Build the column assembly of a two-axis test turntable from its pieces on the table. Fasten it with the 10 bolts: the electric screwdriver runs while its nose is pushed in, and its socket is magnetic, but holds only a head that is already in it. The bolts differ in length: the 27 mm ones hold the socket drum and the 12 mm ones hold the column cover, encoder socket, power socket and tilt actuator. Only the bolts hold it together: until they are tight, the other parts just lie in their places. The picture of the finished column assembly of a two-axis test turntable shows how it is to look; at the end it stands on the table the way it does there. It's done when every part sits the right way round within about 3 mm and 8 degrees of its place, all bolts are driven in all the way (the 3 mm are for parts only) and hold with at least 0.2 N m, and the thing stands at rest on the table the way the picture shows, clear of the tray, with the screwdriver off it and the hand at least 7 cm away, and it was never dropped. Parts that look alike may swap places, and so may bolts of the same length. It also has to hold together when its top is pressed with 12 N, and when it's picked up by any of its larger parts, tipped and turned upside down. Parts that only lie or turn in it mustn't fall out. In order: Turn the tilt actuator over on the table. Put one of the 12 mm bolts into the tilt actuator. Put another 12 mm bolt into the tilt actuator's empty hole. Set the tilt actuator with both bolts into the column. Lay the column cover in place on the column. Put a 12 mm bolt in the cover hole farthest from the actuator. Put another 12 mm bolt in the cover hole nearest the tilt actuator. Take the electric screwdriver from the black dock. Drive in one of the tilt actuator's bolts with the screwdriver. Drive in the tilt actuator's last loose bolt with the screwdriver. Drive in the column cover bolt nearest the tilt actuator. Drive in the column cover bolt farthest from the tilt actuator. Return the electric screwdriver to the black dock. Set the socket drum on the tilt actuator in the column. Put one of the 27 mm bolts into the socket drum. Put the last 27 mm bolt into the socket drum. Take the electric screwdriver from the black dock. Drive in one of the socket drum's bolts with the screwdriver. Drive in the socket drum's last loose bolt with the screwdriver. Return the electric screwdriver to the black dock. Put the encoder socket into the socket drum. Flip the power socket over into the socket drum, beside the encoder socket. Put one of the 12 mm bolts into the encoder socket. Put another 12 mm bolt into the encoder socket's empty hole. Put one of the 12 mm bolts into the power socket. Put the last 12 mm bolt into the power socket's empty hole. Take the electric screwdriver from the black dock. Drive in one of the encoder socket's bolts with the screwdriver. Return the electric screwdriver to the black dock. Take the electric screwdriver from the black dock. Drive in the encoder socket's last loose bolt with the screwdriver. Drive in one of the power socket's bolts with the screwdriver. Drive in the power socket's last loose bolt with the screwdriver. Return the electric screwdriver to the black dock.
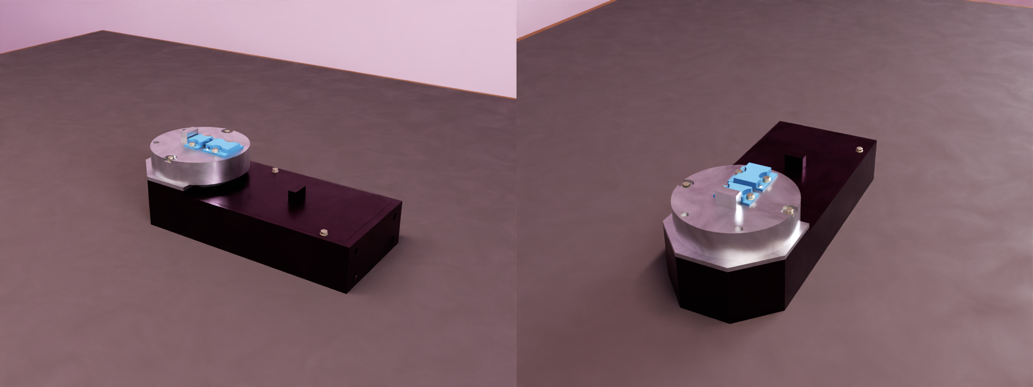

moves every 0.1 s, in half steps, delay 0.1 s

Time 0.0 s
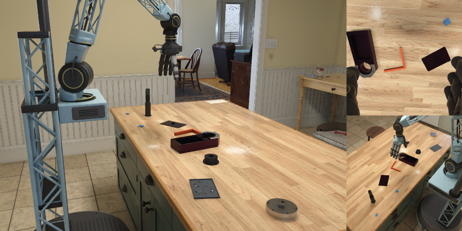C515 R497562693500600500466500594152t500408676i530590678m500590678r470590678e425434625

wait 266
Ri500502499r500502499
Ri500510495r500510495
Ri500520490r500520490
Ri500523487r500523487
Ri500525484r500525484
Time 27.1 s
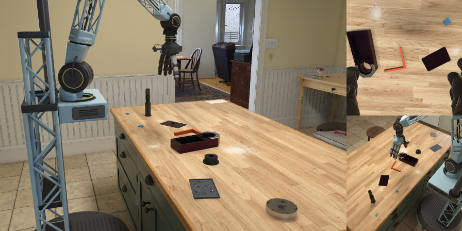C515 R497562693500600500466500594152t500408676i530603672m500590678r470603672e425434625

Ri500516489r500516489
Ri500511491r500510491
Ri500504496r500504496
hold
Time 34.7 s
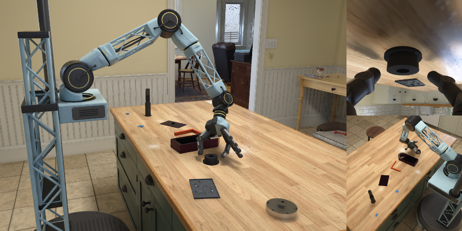C515 R546640598476572435592496462084t500446676i530624657m500552678r470624657e495497659

R497522499
R500512500
R500504500
hold
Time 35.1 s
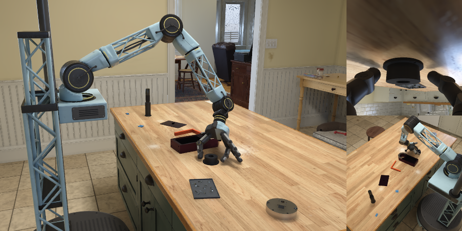C515 R546644599475570433592496461084t500446676i530624657m500552678r470624657e497502661

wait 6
Rt500501500m500499500
Rt500505500m500496500
Rt500508497m500492497
Rt500511491m500489492
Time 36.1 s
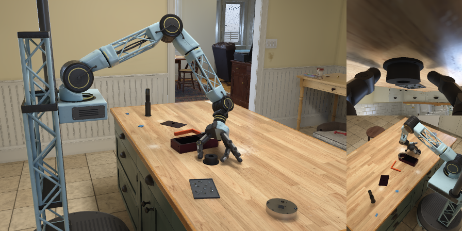C515 R546644598475570434592496461082t500446676i530624657m500552678r470624657e497502661

Rt500512486m500489487
Rt500510489m500495496
Rt500505498i500498502m500495499r500498502
Rt500504503i500494505m500491501r500494505
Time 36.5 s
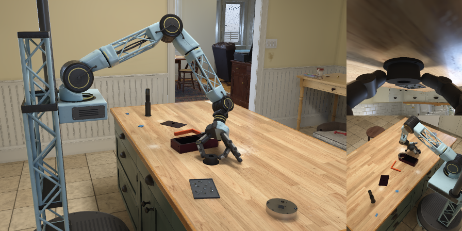C515 R546644598475570434592496461056t500459665i530624657m500539668r470624657e497502661

Rt500505503i500493506m500484497r500493506
R500500500t500506501i500493506r500492506
Rt500507498i500492506m500487495r500492506
Rt500508497i500492506r500492506
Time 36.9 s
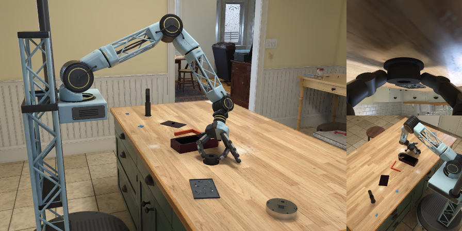C515 R546644598475570434592496461053t500460668i530618663m500537670r470618663e497502661

Ri500492506m500488495r500492505
Ri500492505r500492505
Rr500492505
Ri500496503r500492505
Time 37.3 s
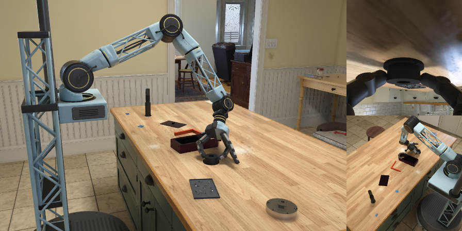C515 R546644599475570434592496461053t500460667i530612668m500536669r470608670e497502661

Ri500493504r500492504
Rr500495503
Ri500498501r500497501
Rr500497501
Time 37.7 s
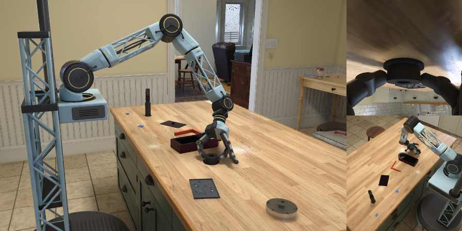C515 R546643599476571433592495461053t500460667i530607671m500536669r470599675e496502662

Rr500498501
Rr500497501
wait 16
Rm500489497
hold
hold
hold
hold
hold
hold
hold
hold
hold
R500498500
R500488500502500503500
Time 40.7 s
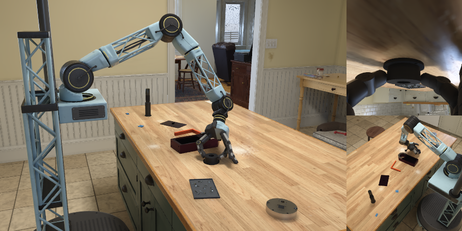C515 R546643599476571433592495461053t500460667i530606671m500536669r470595676e496502662

R499476498506500501500
R498464497512498497500
R497456495519498493500
R496450493524496490500
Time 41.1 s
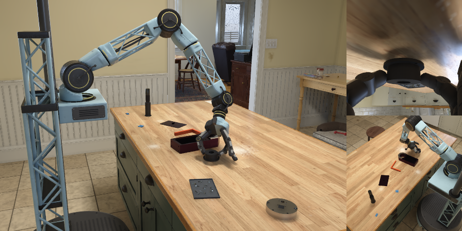C515 R546638598477575437593496462053t500460667i530603673m500536669r470595676e494496659

R496448493529496489500
R495450496532496487500
R494454494534496486500
R494458494537496487500
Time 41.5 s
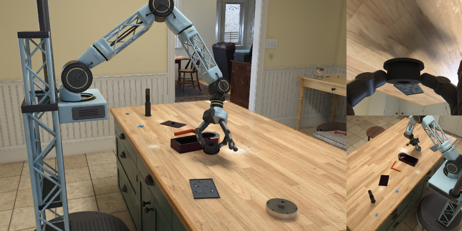C515 R545628598486588454593496464053t500460667i530603673m500536669r470595676e487478646

R496466493537494487500
R496474493537494487500
R496484493537496487500e466458403
R496492493537496487500t500509497m500488496
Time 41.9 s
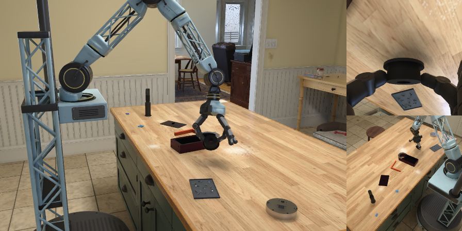C515 R545622597497597477595495468053t500460667i530603673m500536669r470595676e478464627

R496498493536496490500e477480406
R497500492534496491500
R497500495531496490500e481494408
R496500493531496490500e481498408
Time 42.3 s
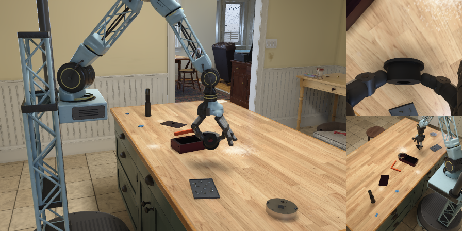C515 R544622597505600500595496470053t500460667i530603673m500537669r470595676e473459608

R497500495531496490500e482504406
R496502493532496492500t500508497e483510400
R496502493532496492500e483516400
R496502493534496491500e482522398
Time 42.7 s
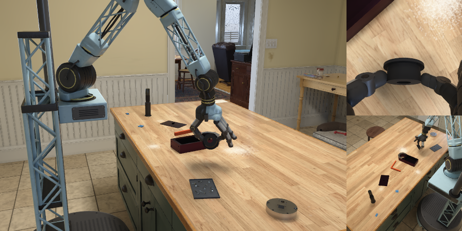C515 R543621596511597521596496472053t500461666i530603673m500537668r470595676e469460590

R497504495537496491500e485530399
R499506494539494490500e487538395
R499508494539494490500
R496514493540496492500
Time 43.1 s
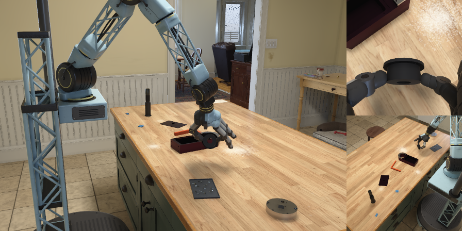C515 R543622595515588544597496475053t500461666i530603673m500537668r470595676e466465571

R496524493540496492500
R497532492540494492500
R497538495540494492500
R497544495538496493500
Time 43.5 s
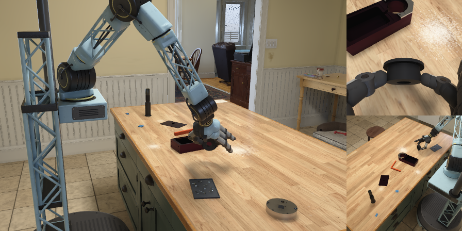C515 R542626594517573567598497478053t500461666i530603673m500537668r470595676e465479549

R498546497538496493500
R498546497534496493500
R498544497527498495500
R499536498521498496500
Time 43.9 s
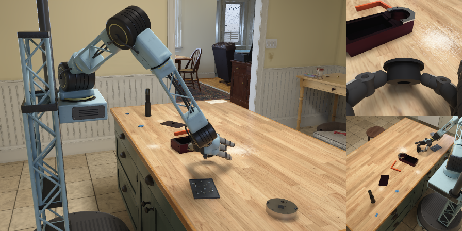C515 R542635594518554583598498481053t500461666i530603673m500537668r470595676e465500531

R499528498515498498500
R499520498
hold
hold
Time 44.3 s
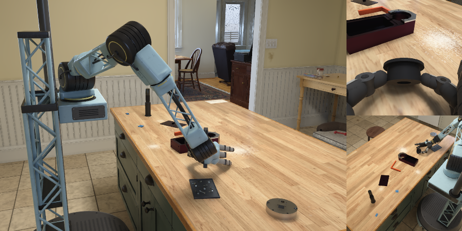C515 R541641594517546587598498482053t500461666i530603673m500537668r470595676e465513524

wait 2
R500500500
Rt500507498m500489496
R499500498t500505498m500492497
R500502496497500499500t500503499m500494498
R500502493491500501500m500495498
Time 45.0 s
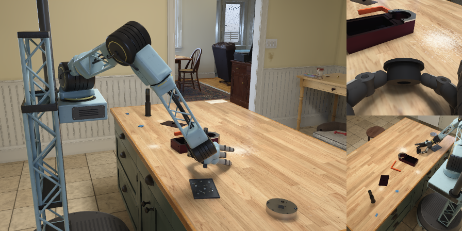C515 R541641594517546587598498482053t500461666i530603673m500537668r470595676e465513524

R499502491488500503500t500502500i500505496m500496499r500502499
R498502489482500504500i500507496m500497499r500504498
R496504486479500504500t500502500i500508495r500506497
R497504488477500505500i500509494m500498500r500507497
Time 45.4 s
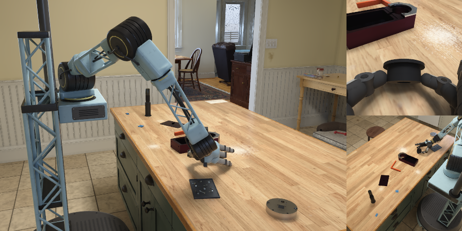C515 R541641592517553583598497482054t500460666i530603673m500538668r470596676e466508527

R498504489479500504500t500502500i500508495r500507497
R500504493483500503500i500505496r500506497
R500502496488500503500t500502499i500504497m500497499r500505497
Rt500502498i500502498
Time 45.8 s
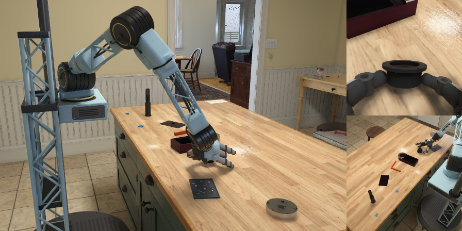C515 R541642589516565574598496483055t500460666i530612668m500538668r470604672e468500533

R500500500i500499500r500503498
Ri500499500r500503498
Ri500497502
hold
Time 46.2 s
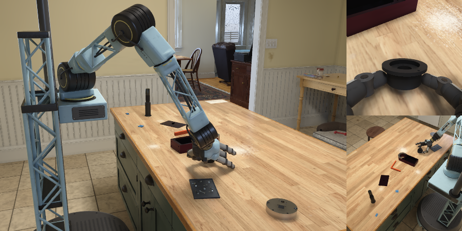C515 R541643589515567573598497483055t500460665i530612667m500538668r470608669e468499535

Rt500501500i500498501m500498499
Ri500500499m500499500
Rt500500501i500502499m500500501r500499500
Rt500500501m500501501
Rt500499502m500501502
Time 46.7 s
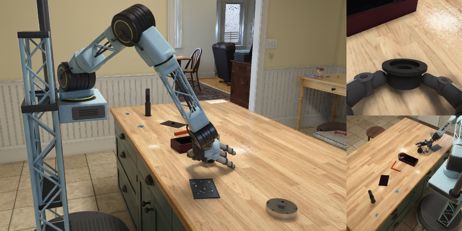C515 R541642589515567573598497483056t500459665i530612667m500539668r470608669e468499535

Rt500498503m500501503
Rt500498504m500501504
hold
Rt500501500m500499500
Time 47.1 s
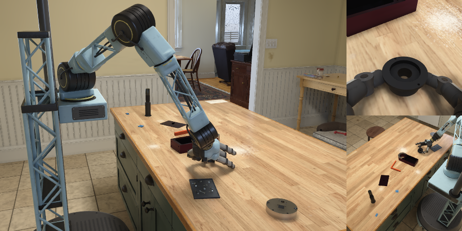C515 R541643589515567573598497483061t500457669i530612667m500541672r470608669e468499535

Rt500499503m500502503
hold
Rt500498503
Rt500500501m500499500
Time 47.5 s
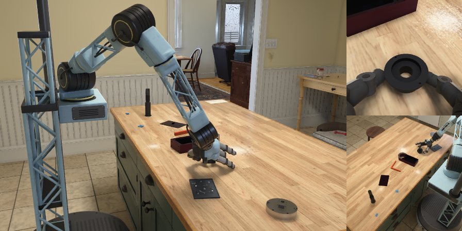C515 R541642589515567573598497483065t500455672i530612667m500543675r470608669e468499535

Rt500497504i500504497m500502503r500506497
Ri500508494m500503503r500511493
Rt500497503i500510492m500504504r500512491
Ri500508493m500502501r500510492
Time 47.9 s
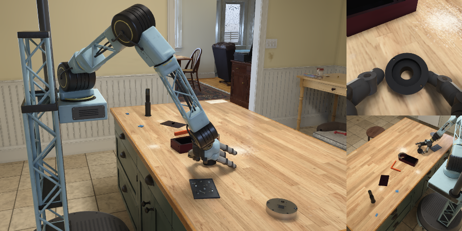C515 R541642589515567573598497483071t500452675i530617663m500546678r470615664e468499535

Rt500497500i500505495m500502500
Rt500498500i500503497m500501499r500504497
Rt500496500m500503500r500502498
hold
